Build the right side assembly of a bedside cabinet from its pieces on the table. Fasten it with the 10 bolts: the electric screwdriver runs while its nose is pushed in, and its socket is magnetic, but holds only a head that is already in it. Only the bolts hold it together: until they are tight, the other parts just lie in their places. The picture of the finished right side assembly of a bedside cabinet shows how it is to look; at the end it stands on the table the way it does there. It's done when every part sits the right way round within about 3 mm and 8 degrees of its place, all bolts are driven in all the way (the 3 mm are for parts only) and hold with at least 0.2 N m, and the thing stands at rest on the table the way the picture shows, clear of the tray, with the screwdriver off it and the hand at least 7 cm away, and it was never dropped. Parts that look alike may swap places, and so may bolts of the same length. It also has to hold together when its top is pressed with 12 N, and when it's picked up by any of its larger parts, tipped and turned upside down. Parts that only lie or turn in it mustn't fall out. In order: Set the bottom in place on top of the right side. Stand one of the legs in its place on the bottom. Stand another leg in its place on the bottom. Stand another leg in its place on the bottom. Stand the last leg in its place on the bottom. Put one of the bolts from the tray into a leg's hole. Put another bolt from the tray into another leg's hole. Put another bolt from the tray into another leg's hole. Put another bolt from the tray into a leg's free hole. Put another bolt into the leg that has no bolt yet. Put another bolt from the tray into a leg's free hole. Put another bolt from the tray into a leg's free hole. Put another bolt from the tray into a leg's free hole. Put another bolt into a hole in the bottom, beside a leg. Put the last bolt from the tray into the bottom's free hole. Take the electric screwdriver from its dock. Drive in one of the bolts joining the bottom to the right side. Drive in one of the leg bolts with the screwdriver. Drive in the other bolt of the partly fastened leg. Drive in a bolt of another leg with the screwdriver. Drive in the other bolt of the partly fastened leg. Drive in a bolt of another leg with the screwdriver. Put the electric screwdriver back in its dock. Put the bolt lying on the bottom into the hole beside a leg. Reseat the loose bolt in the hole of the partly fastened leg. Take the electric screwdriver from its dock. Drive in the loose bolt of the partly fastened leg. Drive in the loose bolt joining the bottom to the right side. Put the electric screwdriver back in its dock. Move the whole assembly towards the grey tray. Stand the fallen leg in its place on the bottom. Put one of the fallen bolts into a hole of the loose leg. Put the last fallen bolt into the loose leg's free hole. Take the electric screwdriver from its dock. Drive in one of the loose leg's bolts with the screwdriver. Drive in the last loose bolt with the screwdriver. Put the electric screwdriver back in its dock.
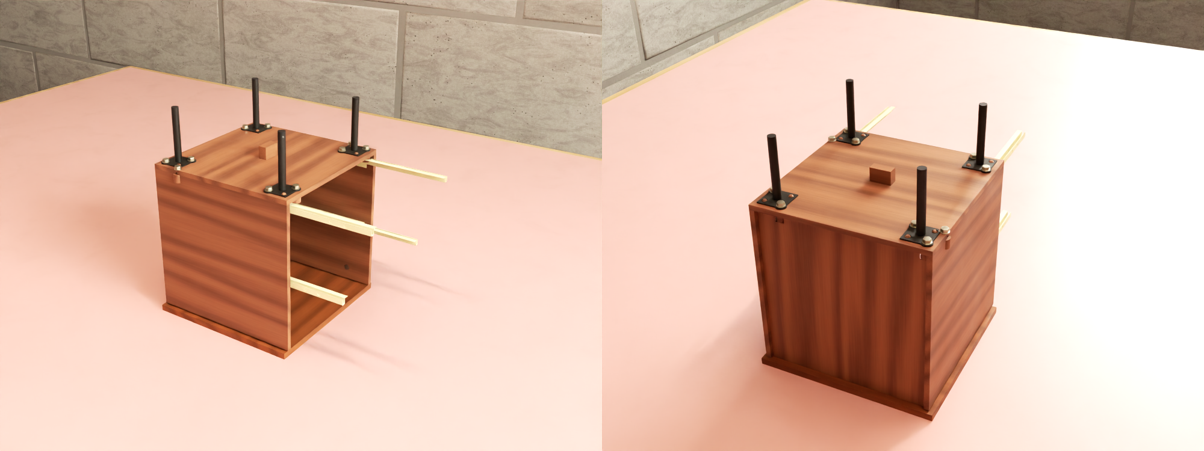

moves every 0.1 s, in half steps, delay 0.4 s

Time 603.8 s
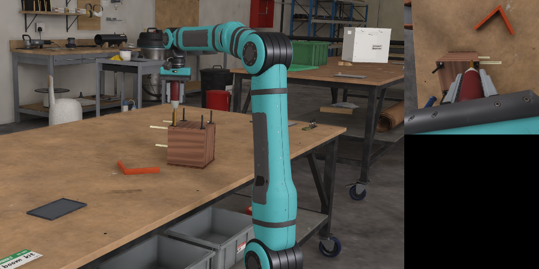C512 R478572747501600500400501509035

hold
hold
hold
hold
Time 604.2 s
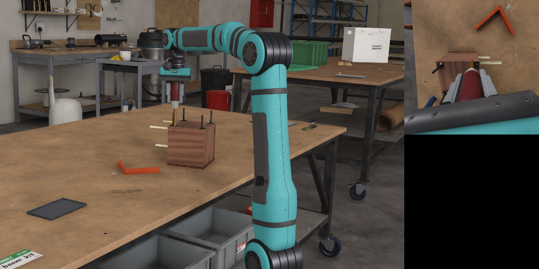C512 R478572747501600500400501509035

hold
hold
R501506498
R501508498
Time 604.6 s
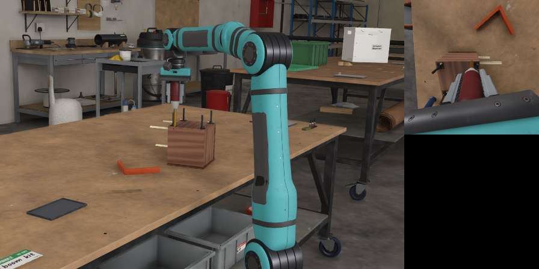C512 R478572748501600500400501509035

R502510499
R502510499
R502512501
R502514501
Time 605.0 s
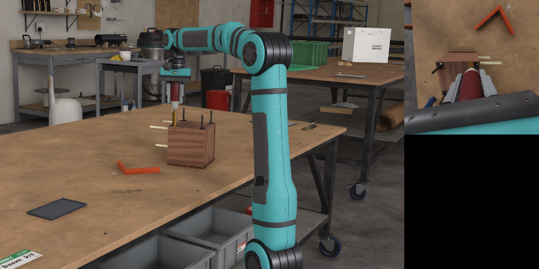C512 R478572747501600500400501509035

R502516501
hold
R502518501
hold
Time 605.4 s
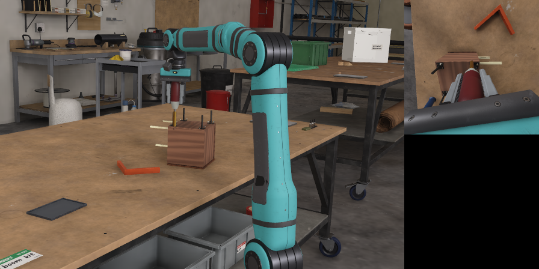C512 R478573748500600500400500509035

hold
hold
hold
hold
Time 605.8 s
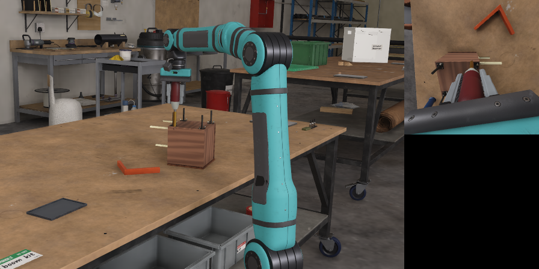C512 R478573748500600500400500509035

hold
hold
hold
hold
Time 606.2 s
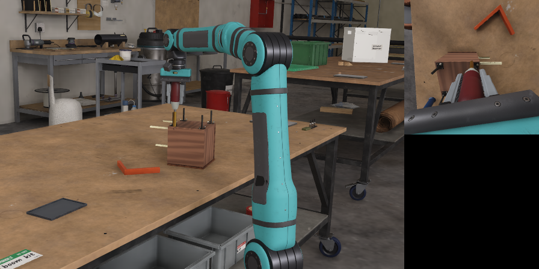C512 R478573748500600500400500508035

hold
hold
hold
hold
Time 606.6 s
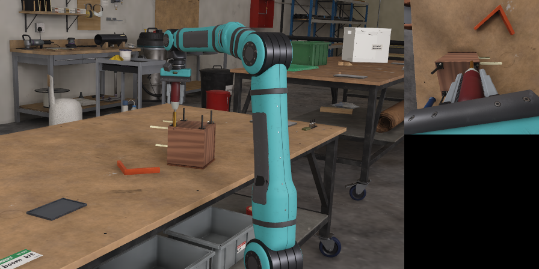C512 R478573748500600500400500509035

hold
hold
hold
hold
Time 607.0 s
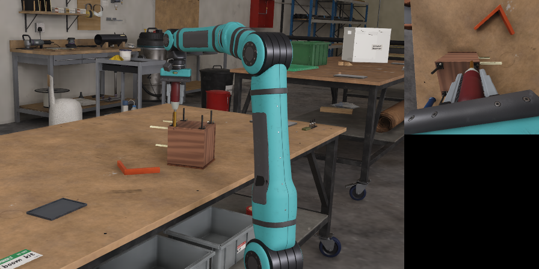C512 R478573748500600500400500509035

hold
hold
hold
hold
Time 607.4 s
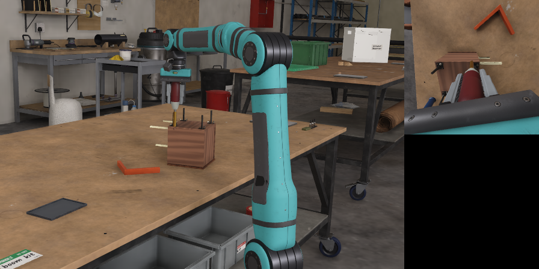C512 R478573748500600500400500509035

hold
R502508501502500499500
R502496499
R504490501503500503500
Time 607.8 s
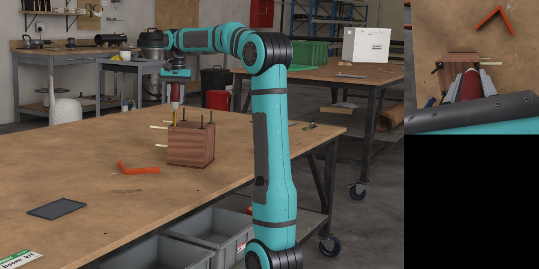C512 R478573748500600500400500509035

R509490502502500506500
R513494503499500513500
R516496506496500516500
R516498506495500520500
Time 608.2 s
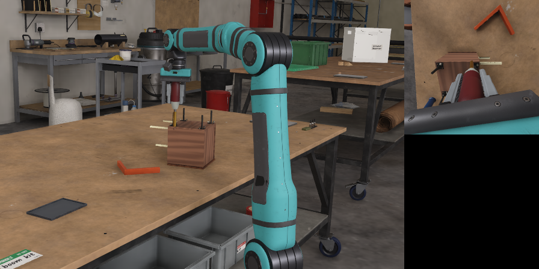C512 R478573748500600499400500509035

R519498507493500521500
R522500506494500522500
R522500506494500522500
R522500504494500522500
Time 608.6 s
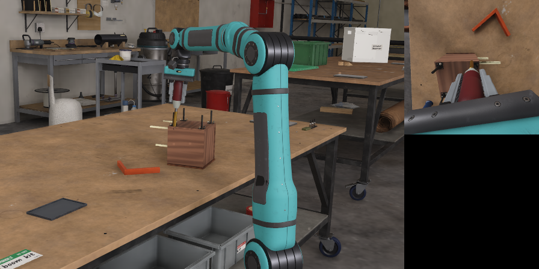C512 R480572748492600497401492509035

R520502505493500519500
R519502503493502519500
R518502504495502518500
R515500502495500514500
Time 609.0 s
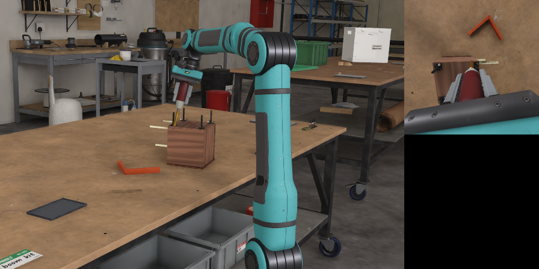C512 R483572750477597492403478509035

R511498503496500509500
R507492502
R504486501499500502500
R504484499
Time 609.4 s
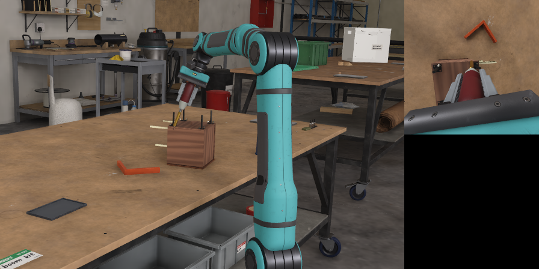C512 R486573751465593487407466511035

hold
hold
hold
hold
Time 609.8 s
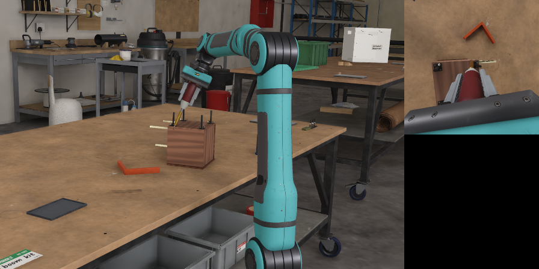C512 R487572751463592486407464512035

hold
hold
hold
hold
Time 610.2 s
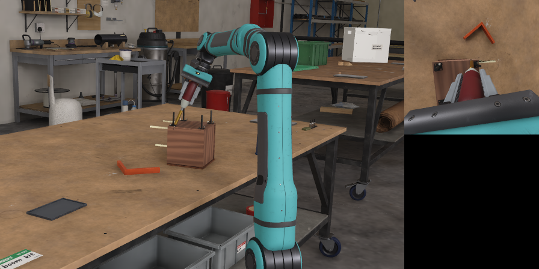C512 R487572751463592486407464512035

hold
hold
hold
hold
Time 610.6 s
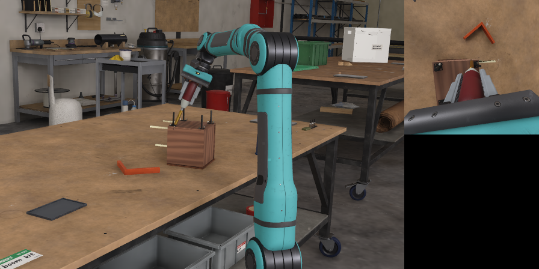C512 R487572751463592486407464512035

hold
R500486500503500495500
R500470506507500486500
R493456512512500476500
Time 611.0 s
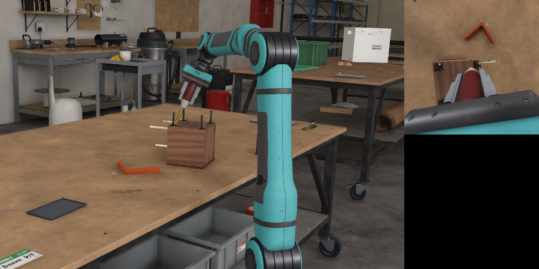C512 R487572751463592486407464512035

R479454516512500470500
R469462515514500469500
R466476505514500467500
R472484495514500469500
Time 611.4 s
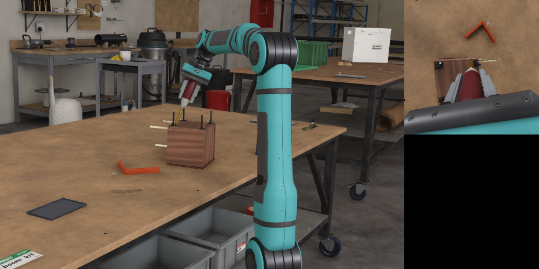C512 R487570752467593488406468511035

R476488488514500467500
R480490489512500474500
hold
R495494495502500493500
